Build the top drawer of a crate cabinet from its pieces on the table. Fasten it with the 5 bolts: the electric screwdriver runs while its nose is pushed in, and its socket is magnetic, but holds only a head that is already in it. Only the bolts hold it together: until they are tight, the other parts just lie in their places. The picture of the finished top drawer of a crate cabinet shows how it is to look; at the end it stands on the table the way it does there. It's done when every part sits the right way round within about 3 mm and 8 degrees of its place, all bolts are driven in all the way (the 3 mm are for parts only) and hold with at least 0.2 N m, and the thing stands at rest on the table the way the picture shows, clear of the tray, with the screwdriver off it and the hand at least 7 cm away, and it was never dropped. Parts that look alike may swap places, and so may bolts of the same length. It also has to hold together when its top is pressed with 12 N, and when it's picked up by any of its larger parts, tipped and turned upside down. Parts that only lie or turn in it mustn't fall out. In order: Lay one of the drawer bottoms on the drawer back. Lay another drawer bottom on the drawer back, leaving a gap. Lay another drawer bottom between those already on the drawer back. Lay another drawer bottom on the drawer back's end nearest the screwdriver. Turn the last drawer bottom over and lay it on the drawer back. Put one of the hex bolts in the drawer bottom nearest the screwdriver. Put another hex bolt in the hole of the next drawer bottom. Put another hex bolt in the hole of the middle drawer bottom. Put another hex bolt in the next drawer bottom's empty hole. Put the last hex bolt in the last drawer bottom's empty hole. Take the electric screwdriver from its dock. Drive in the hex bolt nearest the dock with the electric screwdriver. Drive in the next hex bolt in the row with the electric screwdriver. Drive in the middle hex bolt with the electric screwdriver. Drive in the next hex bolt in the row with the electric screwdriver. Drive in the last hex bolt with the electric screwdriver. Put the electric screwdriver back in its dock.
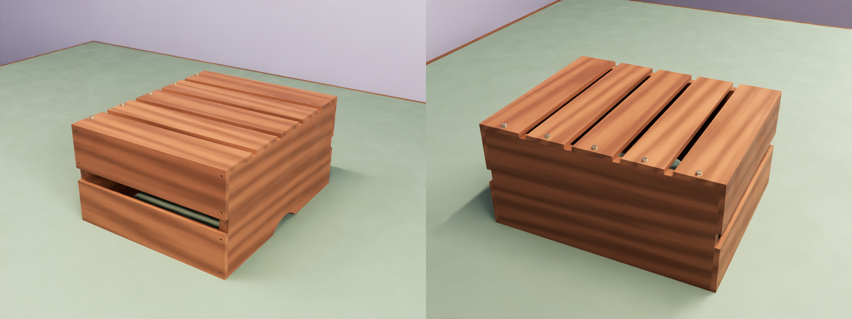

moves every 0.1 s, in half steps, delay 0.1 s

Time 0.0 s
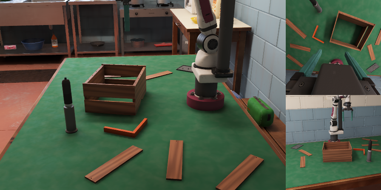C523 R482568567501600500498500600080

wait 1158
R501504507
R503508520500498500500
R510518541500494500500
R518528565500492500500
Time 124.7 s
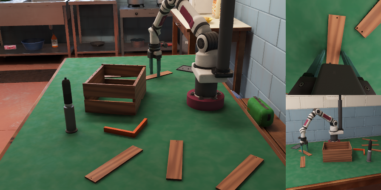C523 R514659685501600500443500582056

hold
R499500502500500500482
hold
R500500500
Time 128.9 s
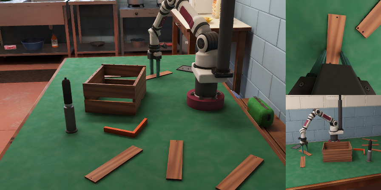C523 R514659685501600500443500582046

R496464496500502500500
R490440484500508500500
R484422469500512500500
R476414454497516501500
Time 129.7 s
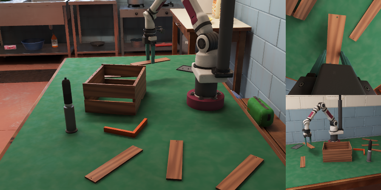C523 R506631670501600501459499591046

R460432424497520501500
R457436417496518500500
R455442412496518500500
R451452406497520501500
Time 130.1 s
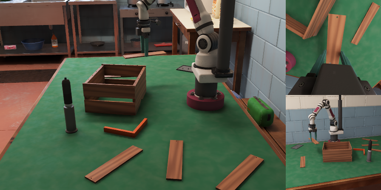C523 R497617654501600501472499596046

R450462405497520501500
R449470402497520501500
R449476402496520500500
R450484400497520501500
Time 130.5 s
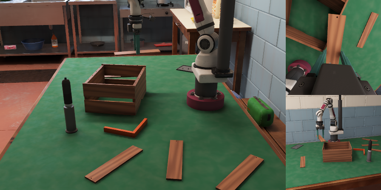C523 R487610634501600501486499599046

R451492399496518503500
R447502397496518503500
R445508400497520501500
R446514403497520501500
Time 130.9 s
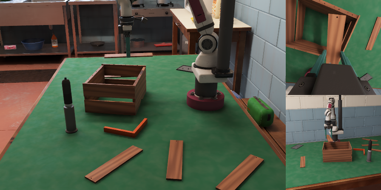C523 R477610614501600501499499600046

R450518405496520503500
R450524405496520503500
R451532410497518501500
R458540420497516501500
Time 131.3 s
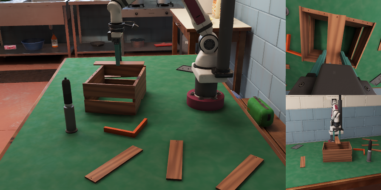C523 R467615595502600501513499599046

R469542437496512503500
R484538465
R495528488499502502500
R499514497
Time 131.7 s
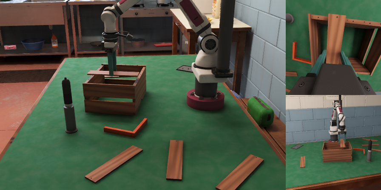C523 R463622586501600500518500598046

hold
hold
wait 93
R498506499
R499512497
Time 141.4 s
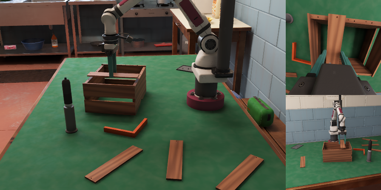C523 R463623586501600500519500598046

R501514498
R501514498
R500510500
R500508500
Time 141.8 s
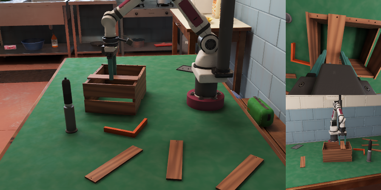C523 R463626586501600500519500598046

hold
R500502500497502501514
R499500497498500499507
R499500497500500500500
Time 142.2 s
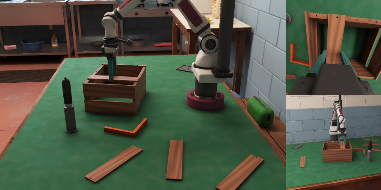C523 R463627586501600499519501598059

R500500500
hold
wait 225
R500498500
R500488500
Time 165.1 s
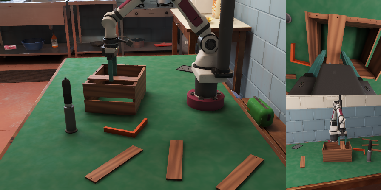C523 R463627586500600500519500598053

R502474496500502500500
R514468476500510500500
R528472449500520500500
R540482426500530500500
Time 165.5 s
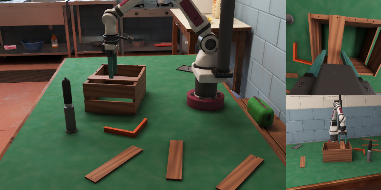C523 R465621583500600500524500597053

R546492409498534499511
R550500402498536499500
R551502400499538497500
R551506400499538497500
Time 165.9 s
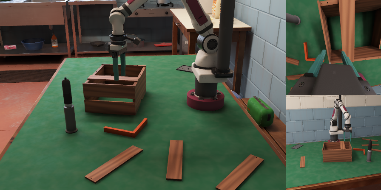C523 R475620564500600501546500589061

R548512401496538498500
R547516403496538500500
R551518405498538499500
R553518404498538499500
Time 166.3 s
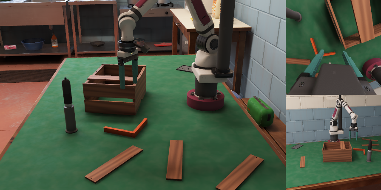C523 R485622545500600501568500573064

R553520404496538498500
R550522402496538498500
R549524399496538498500
R552526398496538498500
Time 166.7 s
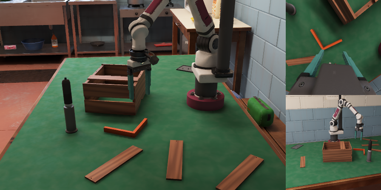C523 R495626525500600502585499552064

R552528401498538499500
R552530403498538499500
R550534406496538500500
R550538406496538500500
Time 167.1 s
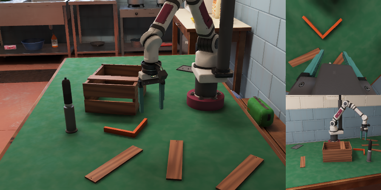C523 R506632505500600502596499527064

R551542405496538498500
R548544405498538499500
R544548408497538501500
R538554421496532500500
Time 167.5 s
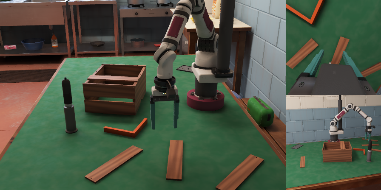C523 R516641486500600503600500500064

R531556435496526500500
R518548460
R507536481497506501500
R503522495
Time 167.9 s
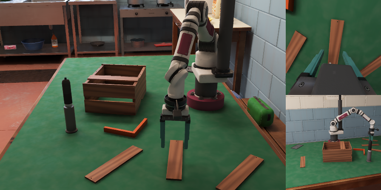C523 R521651475500600502599500485064

hold
R500502500498500499500
hold
hold
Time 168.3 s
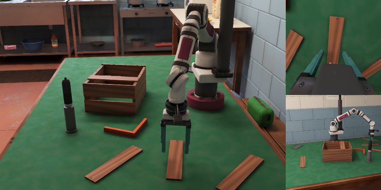C523 R521653475500600501599500485064

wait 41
R500502500
R501508503
R502516505498500499492
R503524504
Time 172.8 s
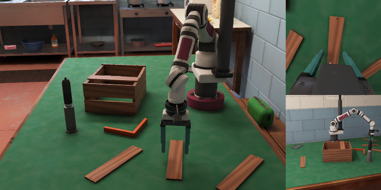C523 R521654475500600501599500485064

R503528504
R501524503
R501518503
hold
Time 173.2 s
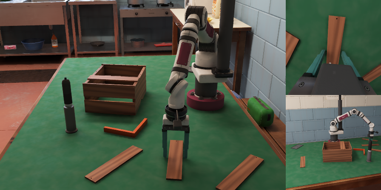C523 R522659476501600500599499485056

hold
hold
R498500499500500500482
hold
R500500500
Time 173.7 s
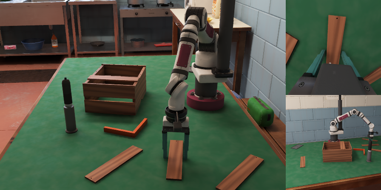C523 R522660476501600500599499485049

hold
hold
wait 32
R500498500
R501488498
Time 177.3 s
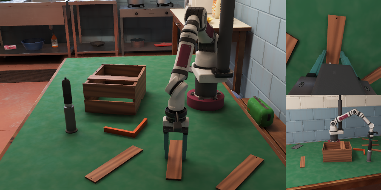C523 R522659476501600500599499485046

R503474499
R496452512500492500500
R486432531500484500500
R478420552500478500500
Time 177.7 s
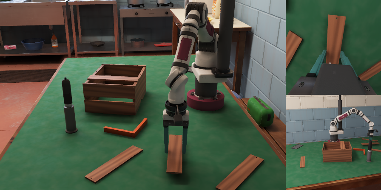C523 R521650478500600499600500490046

R475418568502474501500
R470422577503472499500
R469428579504470500500
R468434580504470500500
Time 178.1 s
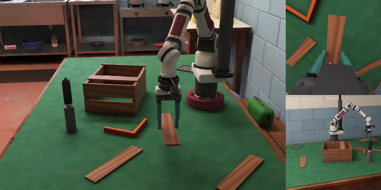C523 R515634493500600498600500510046

R469438583504470500500
R469444587503470499500
R469450592504470502500
R467452596504470502500
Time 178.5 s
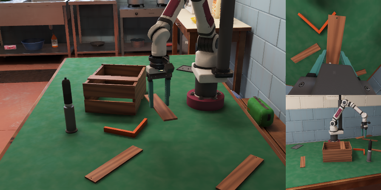C523 R508622511500600498595500531046

R465454596504470500500
R462460597504470500500
R458466600504472500500
R459472603504472500500
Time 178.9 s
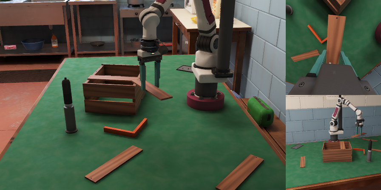C523 R501614530500600499587500550046

R462476602504470500500
R462480602504470502500
R459484603504470502500
R461488604504470502500
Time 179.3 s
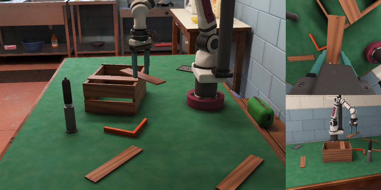C523 R493609551500600499574501567046

R461494604504470500500
R459502603504470500500
R458508604504470502500
R460510605504470502500
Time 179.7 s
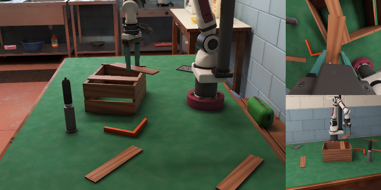C523 R484609572501600499558501581046

R462512606504470502500
R464514603504470502500
R465518601504470502500
R464524603504470502500
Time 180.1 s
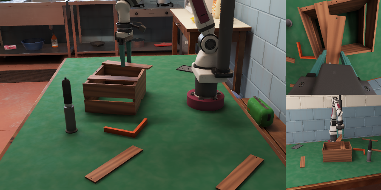C523 R477612592500600499539501592046

R465530604504472502500
R468536594504474502500
R472538578504478502500
R480538548502486501500
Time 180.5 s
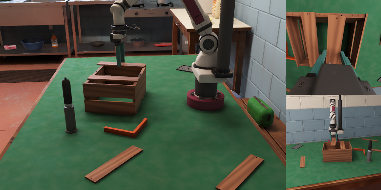C523 R470619611500600499522501598046

R489532521502494501500
R497520505
hold
hold
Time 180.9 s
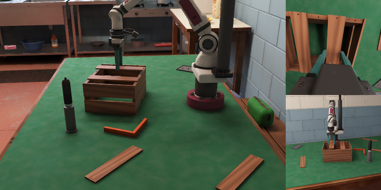C523 R469623613500600500519500598046

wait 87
R497504501
R496510504
R496512504
R496510503
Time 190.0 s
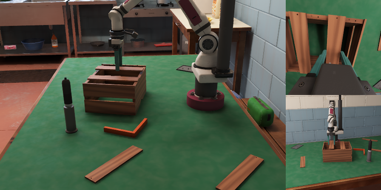C523 R468625614500600500519500598046

R499508502
R500506500
R501504498
R500502500500500500514
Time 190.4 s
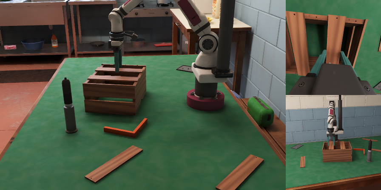C523 R468626614500600500519500598046

R500502500500500500507
hold
hold
hold
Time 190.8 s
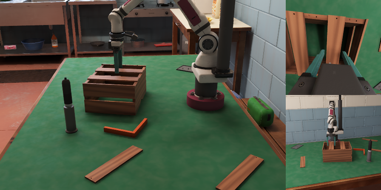C523 R468627614500600500519500598060

hold
hold
hold
R500500500500500500504
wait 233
R500492500
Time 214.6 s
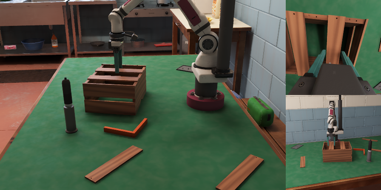C523 R468627614500600500519500598053

R503480499
R504470479500496500500
R504466448500488500500
R506474418500482500500
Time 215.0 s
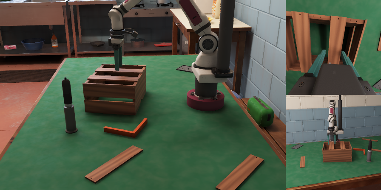C523 R468621609500600500516500599053

R506484400500478500500
R506492391498476499500
R509496390498476499511
R506502391498476499500
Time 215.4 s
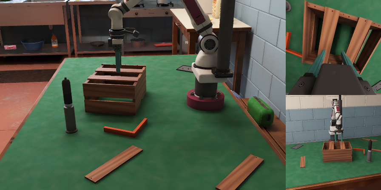C523 R470619588499600501500499600053

R506508391498476499500
R508512387496476498500
R509510386496476498500
R509512386498476499500
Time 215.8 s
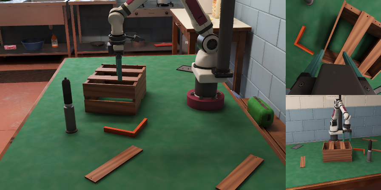C523 R472620565500600501482499598064

R506520386498476499500
R504524386496476500500
R502522385496476500500
R502518386497476501500
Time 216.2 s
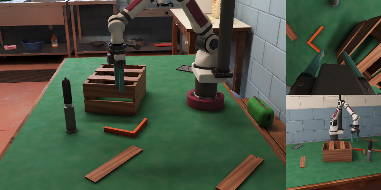C523 R473624542500600501466499594064

R502518391497476501500
R501524393498476499500
R499532392498476499500
R502536391497476501500
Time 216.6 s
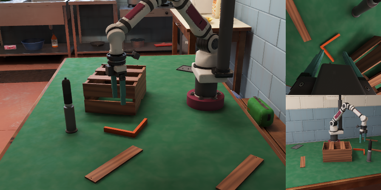C523 R473629520501600502450499587064

R504536390496476500500
R505534393496476500500
R506536395497474501500
R506538395497474501500
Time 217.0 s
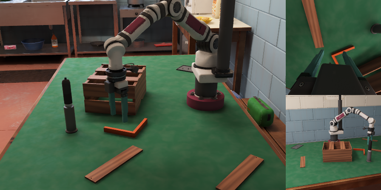C523 R474636498501600502436499577064

R502544394497476501500
R502550403497478501500
R503558419497482501500
R502556447497488501500
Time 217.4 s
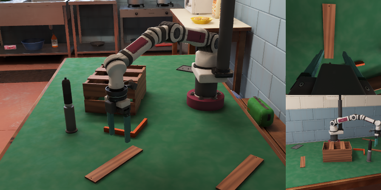C523 R476646479501600502425499566064

R500548473
R498532490
R497514496497500501500
R498502499
